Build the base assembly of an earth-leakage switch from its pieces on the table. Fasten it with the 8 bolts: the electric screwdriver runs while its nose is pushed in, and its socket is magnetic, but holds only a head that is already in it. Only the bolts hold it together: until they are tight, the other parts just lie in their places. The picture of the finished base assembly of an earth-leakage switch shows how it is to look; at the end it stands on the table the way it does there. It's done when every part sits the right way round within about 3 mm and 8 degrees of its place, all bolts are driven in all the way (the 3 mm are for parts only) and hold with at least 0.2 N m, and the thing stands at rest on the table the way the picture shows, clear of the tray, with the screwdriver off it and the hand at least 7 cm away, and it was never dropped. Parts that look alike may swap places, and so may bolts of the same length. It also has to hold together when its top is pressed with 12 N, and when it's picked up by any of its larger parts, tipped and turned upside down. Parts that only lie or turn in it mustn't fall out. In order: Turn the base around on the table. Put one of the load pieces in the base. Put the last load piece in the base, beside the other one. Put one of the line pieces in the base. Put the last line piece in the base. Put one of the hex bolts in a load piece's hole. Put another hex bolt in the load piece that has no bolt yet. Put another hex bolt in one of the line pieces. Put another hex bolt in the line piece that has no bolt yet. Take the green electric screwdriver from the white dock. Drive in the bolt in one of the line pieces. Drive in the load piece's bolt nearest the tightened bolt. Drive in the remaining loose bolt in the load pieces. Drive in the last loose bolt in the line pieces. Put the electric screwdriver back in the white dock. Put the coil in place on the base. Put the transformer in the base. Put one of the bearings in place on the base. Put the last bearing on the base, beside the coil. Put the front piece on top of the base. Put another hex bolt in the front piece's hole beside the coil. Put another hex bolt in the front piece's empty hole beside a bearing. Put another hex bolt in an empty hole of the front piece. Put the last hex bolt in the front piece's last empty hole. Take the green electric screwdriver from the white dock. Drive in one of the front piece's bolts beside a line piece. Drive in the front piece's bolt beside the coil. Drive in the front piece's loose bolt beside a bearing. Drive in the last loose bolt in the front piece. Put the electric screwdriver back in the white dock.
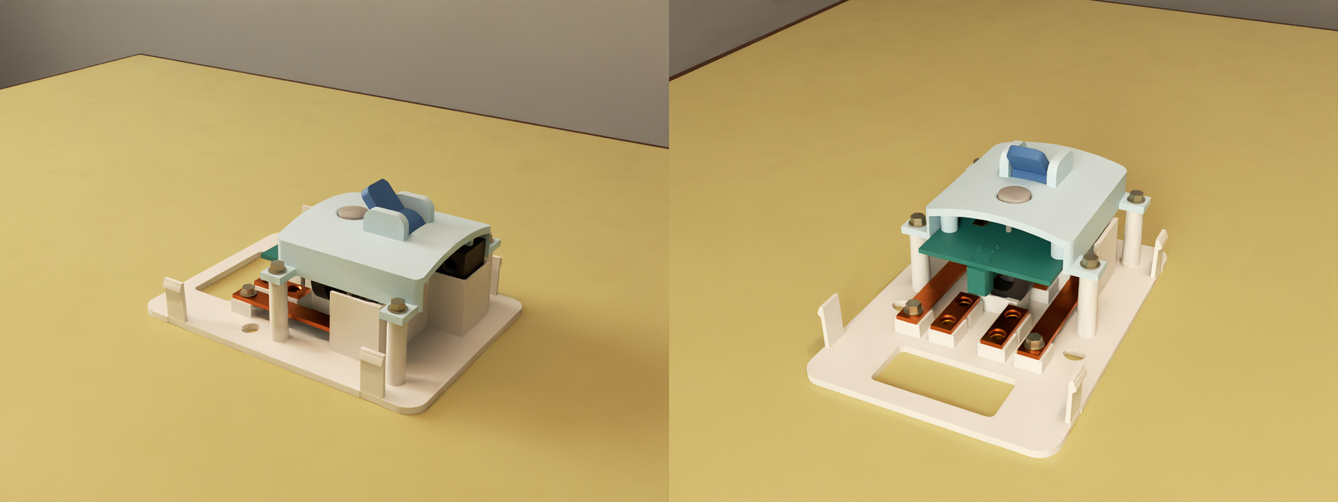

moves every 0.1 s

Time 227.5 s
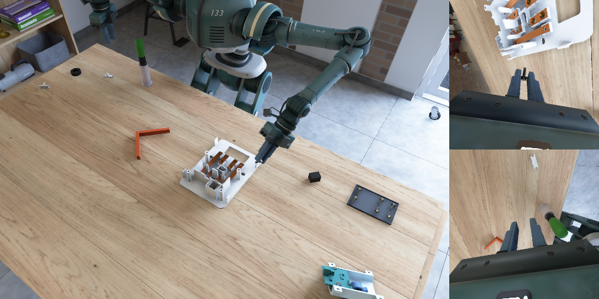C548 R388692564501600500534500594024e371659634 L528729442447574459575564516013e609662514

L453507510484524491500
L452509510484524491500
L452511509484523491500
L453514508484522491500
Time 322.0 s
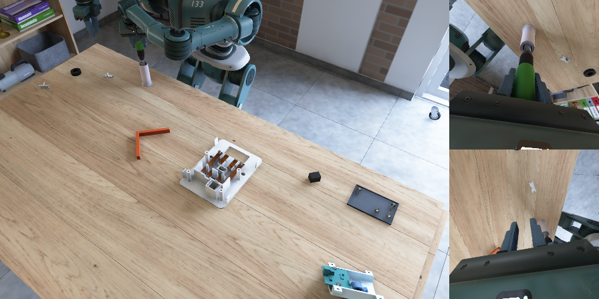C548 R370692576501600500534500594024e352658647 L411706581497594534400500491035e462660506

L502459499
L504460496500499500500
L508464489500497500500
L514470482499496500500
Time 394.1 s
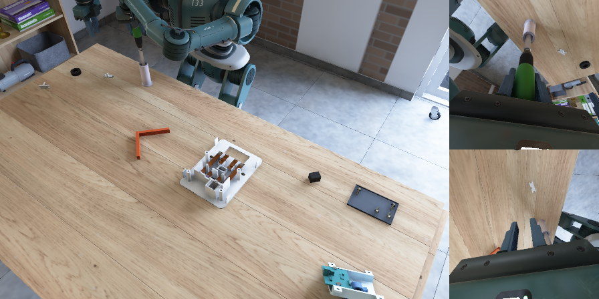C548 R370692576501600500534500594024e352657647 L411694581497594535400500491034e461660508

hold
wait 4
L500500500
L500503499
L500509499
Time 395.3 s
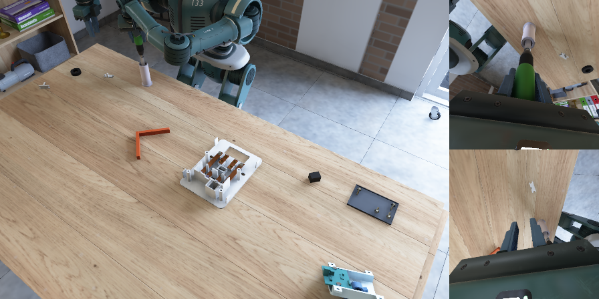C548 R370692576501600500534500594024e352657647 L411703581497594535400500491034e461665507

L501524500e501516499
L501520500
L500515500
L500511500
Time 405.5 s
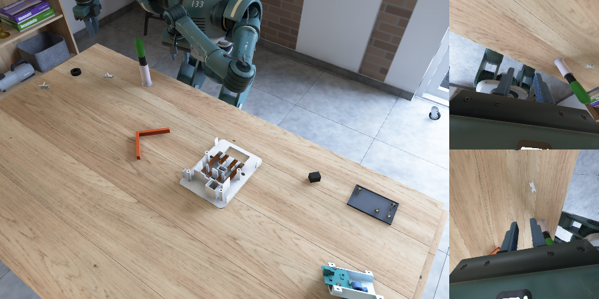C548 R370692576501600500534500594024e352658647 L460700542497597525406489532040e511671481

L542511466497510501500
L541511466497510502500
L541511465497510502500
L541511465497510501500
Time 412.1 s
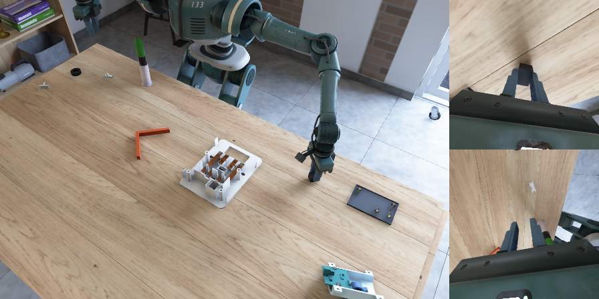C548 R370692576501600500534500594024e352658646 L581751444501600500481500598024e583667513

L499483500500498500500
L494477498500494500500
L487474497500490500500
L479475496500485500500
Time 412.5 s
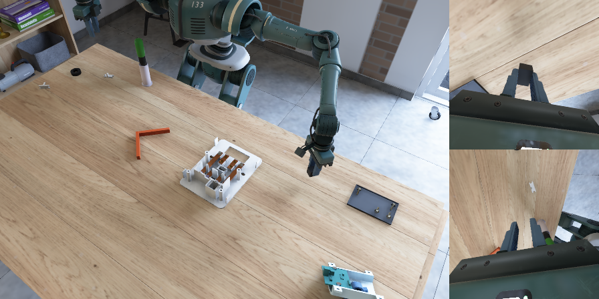C548 R370692576501600500534500594024e352658646 L577741443501600500470500595024e584665514

L472478495500479500500
L466482494500475500500
L463486493500472500500
L461489493500471500500
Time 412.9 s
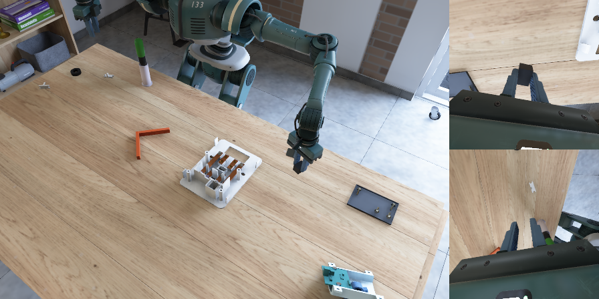C548 R370692576501600500534500594024e352658646 L562734440501600501437500578024e583667512

L461491493500471500500
L461492493500471500500e488506485
L461493493500471500500
L462495494500471500500
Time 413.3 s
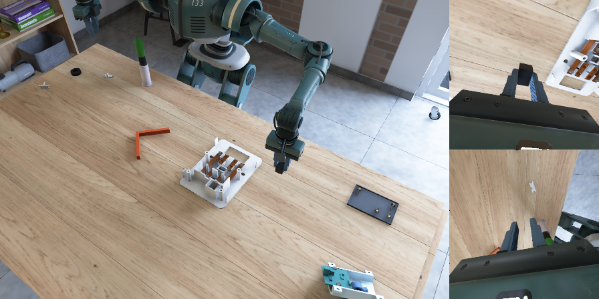C548 R370692576501600500534500594024e352657647 L546731437501600501411501545024e578670506

L462496494499471500500
L462495493499471500500e482507484
Re500502500 L461495493500471500500
L461496492500471500500e478506482
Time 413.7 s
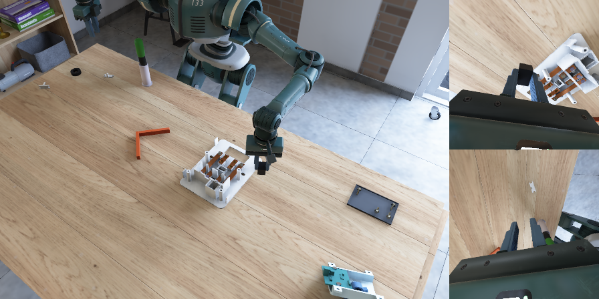C548 R370693577501600500534500594024e352657647 L529729434501600501400501504024e570674499

L462497492500471500500
L462495493499471500500
L461500495500471500500
L461501494500471500500
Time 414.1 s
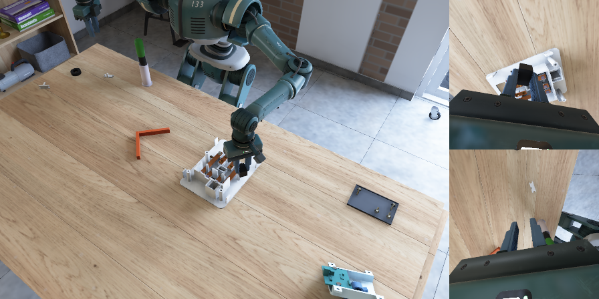C548 R370692576501600500534500594024e352658647 L513728431501600501407501463024e560676492

L461501493499471500500
L462503493499471501500
L465506494499473501500
L470510495500477500500
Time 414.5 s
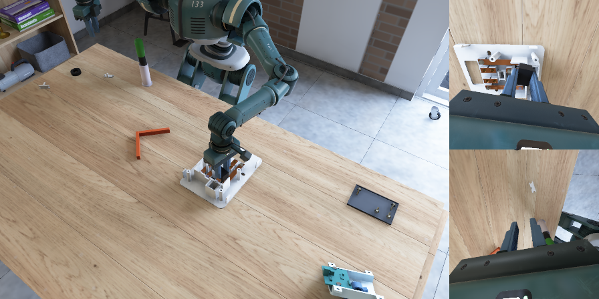C548 R370692576501600500534500594024e352658647 L498730428500600500429500429024e548679486

L476512495500482500500
L484513496500488500500
L492513498500493500500
L497511500499496500500
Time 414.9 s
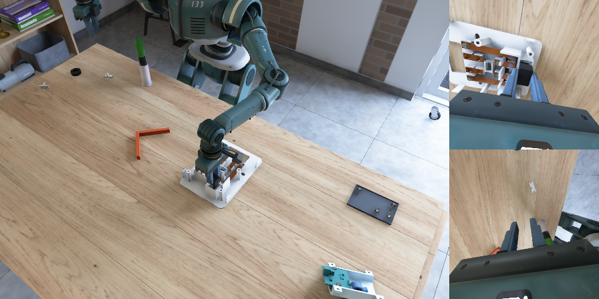C548 R370692576501600500534500594024e352658647 L492735427500600501442501419024e540681484

L499507500
L500503500500500500500
hold
hold
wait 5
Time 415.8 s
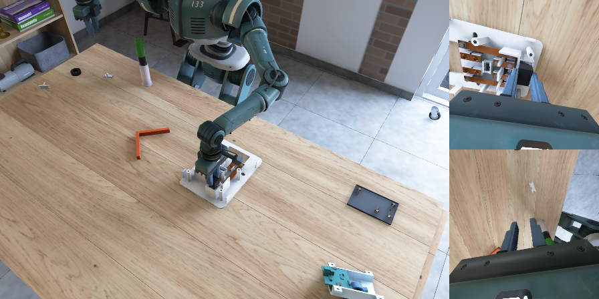C548 R370692576501600500534500594024e352658647 L492736427500600500442500418024e540682484

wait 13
L500500499
L501501499
L501502499
L501504500
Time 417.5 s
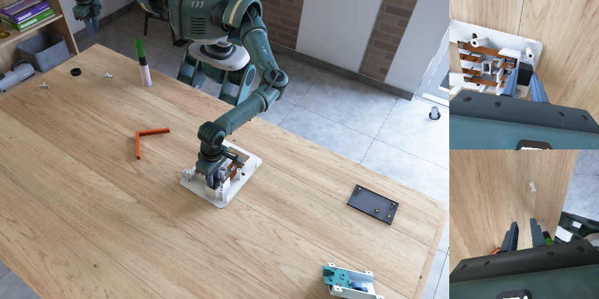C548 R370692576501600500534500594024e352658647 L492737426500600500442500418024e540682484

L500505500
L500505500
L500505500
L500505500
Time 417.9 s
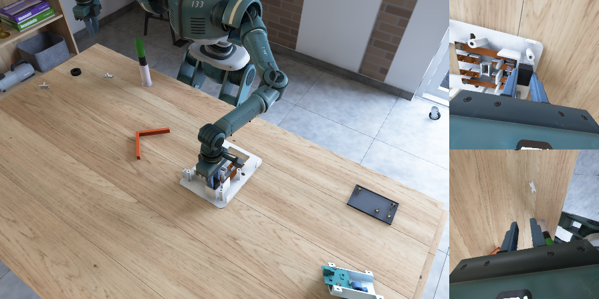C548 R370692576501600500534500594024e352658647 L492739427500600500442500418024e540683484

L500505500
L500504500
L500503500
hold
L500500500
hold
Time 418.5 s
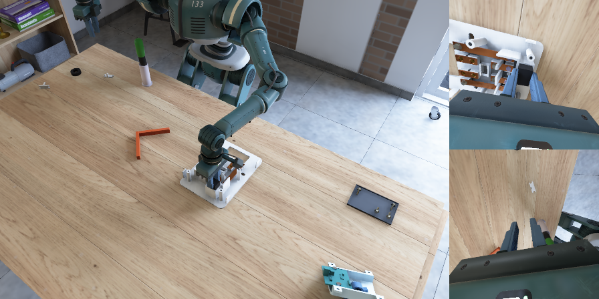C548 R370692577501600500534500594024e352658647 L492740427500600500442500418024e540684484

hold
hold
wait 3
L500501500500500500515
L500501500500500500507
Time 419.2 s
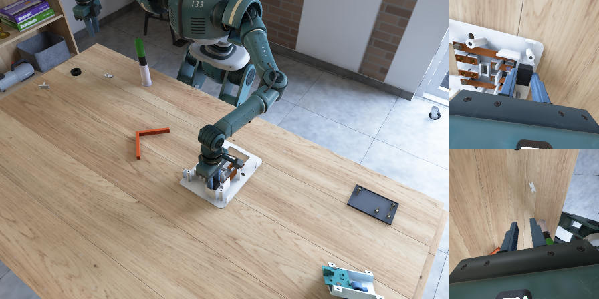C548 R370692576501600500534500594024e352658647 L492740427500600500442500418033e540684484

L500500500
hold
hold
L500498500
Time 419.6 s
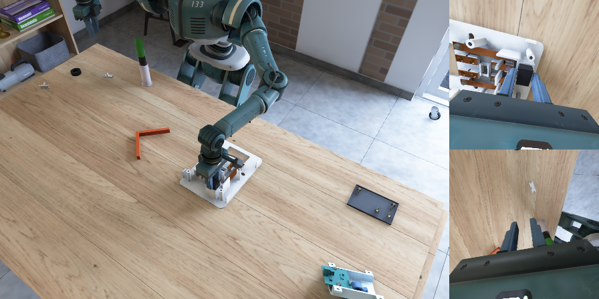C548 R370692576501600500534500594024e352658647 L492740427500600500442500418031e540684484

L500496500
L500492500
L500488500
L500482500
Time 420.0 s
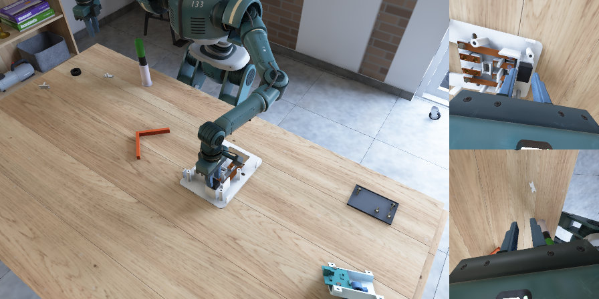C548 R370692576501600500534500594024e352658647 L492736427500600500442500418031e540682484

L500479500
L500481500
L500487500
L500494500
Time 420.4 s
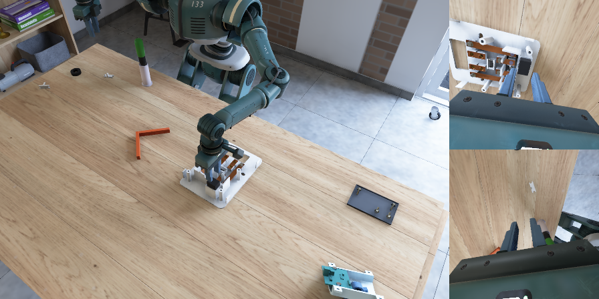C548 R370692576501600500534500594024e352658647 L492729426500600500442500418031e541680484

hold
hold
hold
L500500500
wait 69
R499501500500500500536 L500499501
R497503502499502500500 L500497505
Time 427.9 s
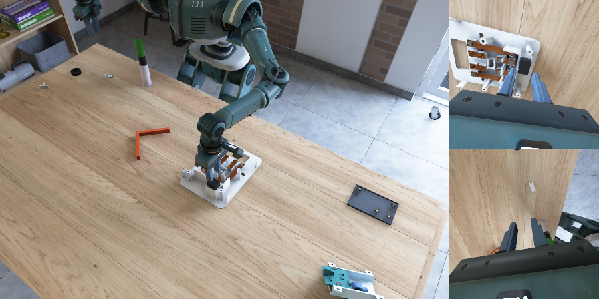C548 R369693576501600500534500594032e352658647 L492729427500600500442500418031e541680484

R494508504497504499500 L501494510500501500500
R490514507494507498500 L502490517500503500500
R484519509492510497500 L502485525500504500500
R479525512490513496500 L503479534501506500500
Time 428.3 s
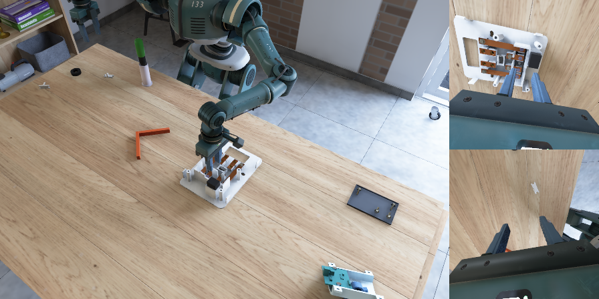C548 R364699579504599490545507589060e355662655 L493724435500600500439500421031e546679486

R475530514488515495500 L504475541501507500500
R473532515488516494500 L503473544500507500500
R472532516488517493500 L503473545500507500500
R471533516488517492500 L504473545501507501500
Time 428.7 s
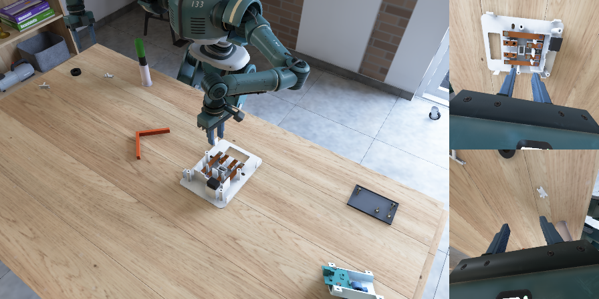C548 R353713586509595471566515573060e365670671 L494712454500600499431500428031e557675490

R471533516487516491500e524512525 L505473545501507500500
R472532515488516490500 L505473544501507500500
R472533515488516490500 L504474544501508500500
R471533516489515489500 L504473544501508500500e510488506
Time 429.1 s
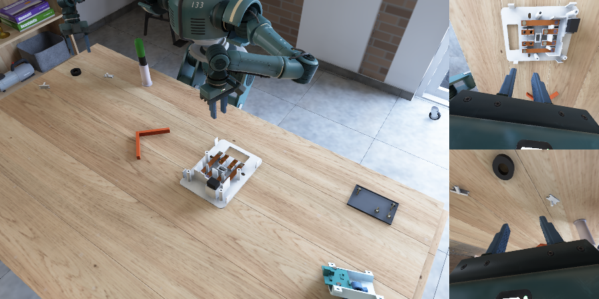C548 R340727592514587452584515553060e373674680 L496701473500600500423500436031e563672493

R471532517489515488500e506507504 L503475542501507500500
R472531516489514488500 L502479536501505500500
R474529514490513488500 L502484528501504500500
R478525512492511490500 L501489518501503500500
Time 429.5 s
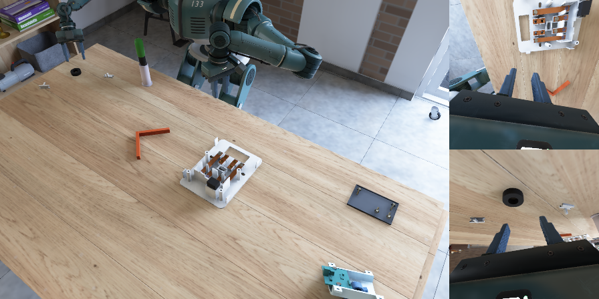C548 R329740598518575437594505533060e374676679 L497693487500600499419500442031e566668495

R482519509494508492500 L500493510501502500500
R488512507496505495500
R493507504497503497500e495497496 L500499501
R497503502499502499500
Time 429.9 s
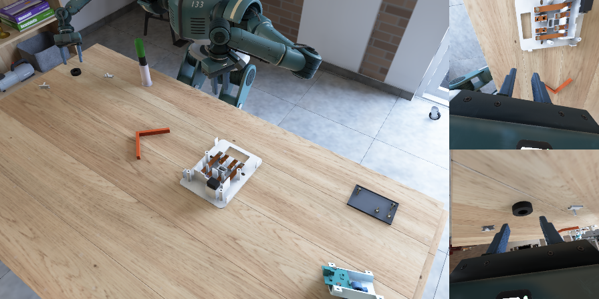C548 R324745601519570431596500527060e371675677 L497692488500600500418500443031e565668495

hold
hold
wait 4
R501500499
R501503498500499500500
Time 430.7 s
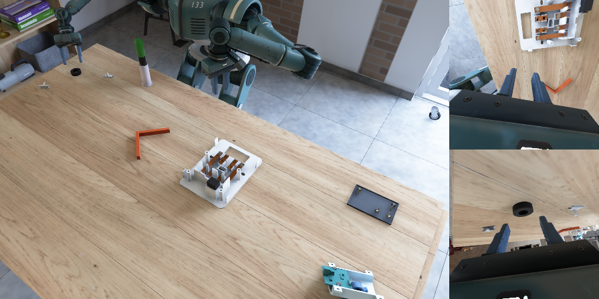C548 R324744601518571432597500526060e370675677 L497692488500600500418500443031e565669494

R502506496500498500500e493495493
R502510493500497500500
R502512492501497500500
R503513492501497500500
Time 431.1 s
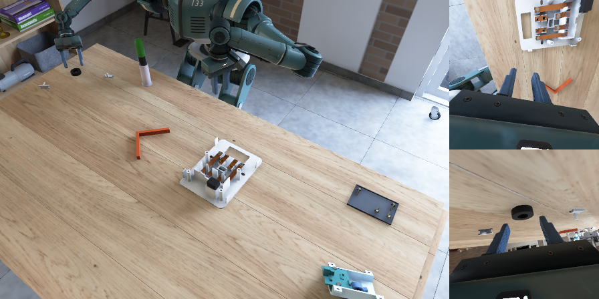C548 R325748598521571433595500530060e367673673 L497692488500600500418500443031e565668495

R503511493
R502510494
R502509495
R501506496
